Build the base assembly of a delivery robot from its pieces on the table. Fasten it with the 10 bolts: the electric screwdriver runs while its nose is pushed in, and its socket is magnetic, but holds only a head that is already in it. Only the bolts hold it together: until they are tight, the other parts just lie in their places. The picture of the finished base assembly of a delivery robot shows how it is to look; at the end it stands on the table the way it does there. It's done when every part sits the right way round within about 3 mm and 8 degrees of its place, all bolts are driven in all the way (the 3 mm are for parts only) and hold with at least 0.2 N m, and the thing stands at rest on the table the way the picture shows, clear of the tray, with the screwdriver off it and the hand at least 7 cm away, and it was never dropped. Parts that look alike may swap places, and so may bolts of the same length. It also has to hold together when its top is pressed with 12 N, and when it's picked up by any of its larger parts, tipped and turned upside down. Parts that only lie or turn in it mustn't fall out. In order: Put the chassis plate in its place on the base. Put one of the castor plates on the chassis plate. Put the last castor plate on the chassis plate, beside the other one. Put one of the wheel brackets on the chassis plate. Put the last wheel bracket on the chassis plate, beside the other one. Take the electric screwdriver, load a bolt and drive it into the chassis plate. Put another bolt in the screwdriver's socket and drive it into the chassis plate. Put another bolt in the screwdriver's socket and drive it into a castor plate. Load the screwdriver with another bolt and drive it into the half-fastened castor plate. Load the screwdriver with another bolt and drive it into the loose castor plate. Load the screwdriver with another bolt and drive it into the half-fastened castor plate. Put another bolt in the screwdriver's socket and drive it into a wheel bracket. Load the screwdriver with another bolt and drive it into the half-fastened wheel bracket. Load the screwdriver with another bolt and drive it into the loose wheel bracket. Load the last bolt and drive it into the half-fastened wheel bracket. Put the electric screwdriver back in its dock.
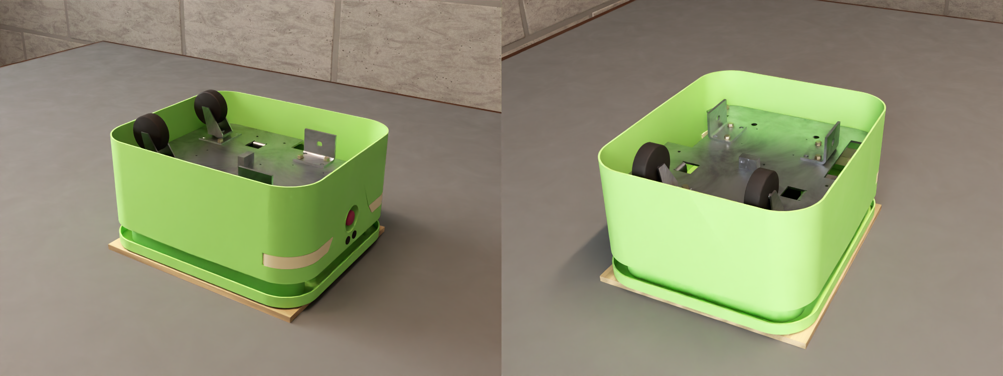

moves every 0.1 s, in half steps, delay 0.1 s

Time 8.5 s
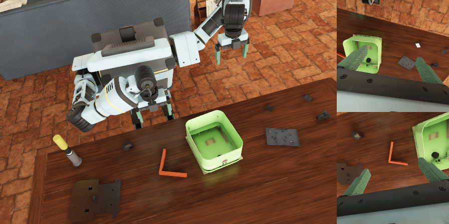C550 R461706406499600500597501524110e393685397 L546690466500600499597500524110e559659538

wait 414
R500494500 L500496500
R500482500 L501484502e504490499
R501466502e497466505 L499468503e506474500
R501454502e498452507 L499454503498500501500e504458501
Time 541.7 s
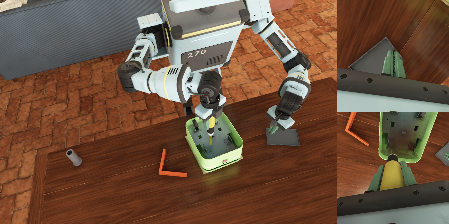C550 R517704392502600500575498567036e445661422 L588764416478598499450490586002e630725487

R574490528500496462500 L452470476484534547500
R581516530502496455500e485538494 L453474478481532546500
R579518529502498453500 L453466473477530545500e489516491
R570518528502498460500 L453466473478526543500
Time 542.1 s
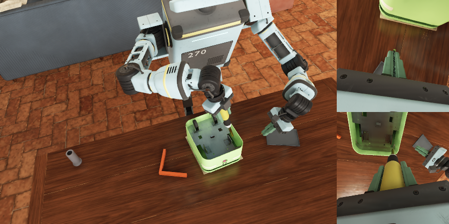C550 R532704398530595501570477568036e444663421 L577758411445584497478489597002e628727486

R562512522500498468500 L458462474480520536500
R547526516501500483500 L463480483487514523500
R535526510499500492500 L476484485492508513500
R523524505 L489492493496504506500
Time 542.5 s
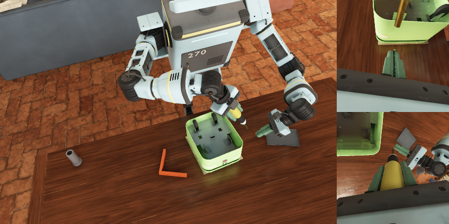C550 R544708402548588502563464568036e444671421 L569751405427568495493499600002e623728483

R513518502
hold
R501500502
hold
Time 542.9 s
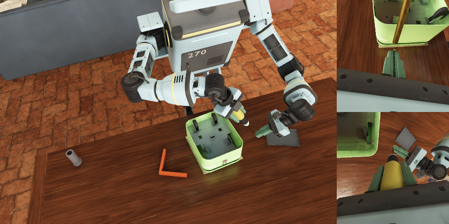C550 R547711403548588502563464569036e446673420 L568750405426567495494501600002e622728482

hold
hold
R500498500501500497500
hold
hold
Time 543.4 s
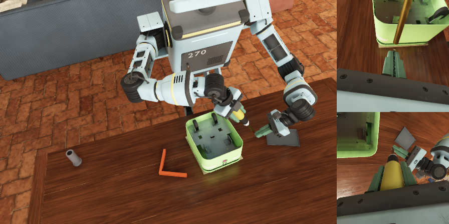C550 R547711403549587502563463568036e446673420 L568750405426567495494500600002e622728482

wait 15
L499496498
L499490496
L498486494
L495484497
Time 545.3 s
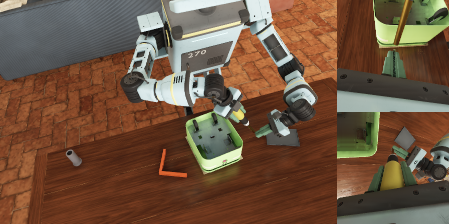C550 R547711403549587502563463568036e446674420 L568749404426567495494500600002e622728481

L492484501
L494488500
L496492501
L496492501
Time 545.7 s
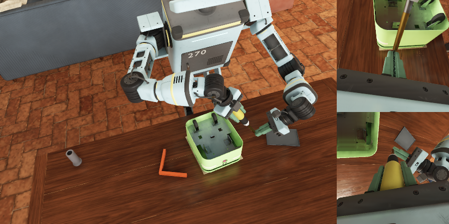C550 R547711403549587502563463568036e446674420 L567746404426567495494500600002e622727480

L496494501
L494496502
hold
L499498496
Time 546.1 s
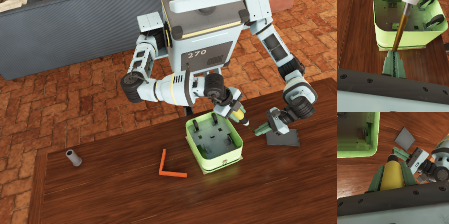C550 R547711403549587503563463568036e446673420 L566746404427568495494500600002e622727480

L500496494
L503494501
L500496506
L494500502
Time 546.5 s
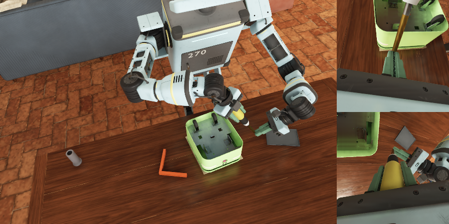C550 R547711403549587502563463568036e445673420 L567745404427568495494500600002e622726480

L493500498
L495494497
L497490499
L496488499
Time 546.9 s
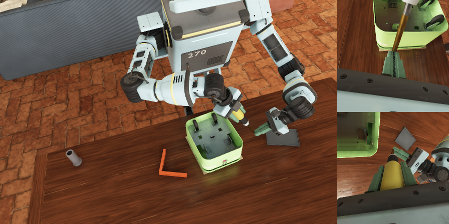C550 R547711403549587502563463568036e446673420 L566746404427568495494500600002e622727480

L494488500
L494490500
L496492499
hold
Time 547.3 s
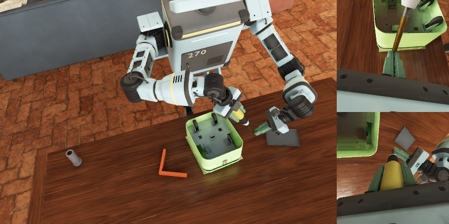C550 R547711403549587502563463568036e445673420 L566744404427568495494500600001e622726480

L498496501
L500502500
L502504499
hold
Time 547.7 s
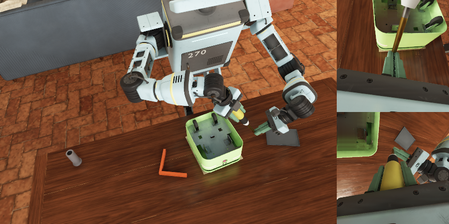C550 R547711403549587502563463568036e445673420 L566745404427568495494500600002e622726480

hold
hold
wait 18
L500500500500500500514
L500500500500500500512
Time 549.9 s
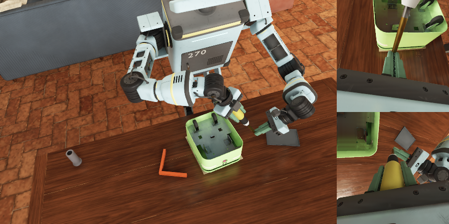C550 R547711403549587502563463568036e445674420 L566745404426567495494500600002e622727480

hold
hold
R496490499 L507496502
R484472497 L518486503
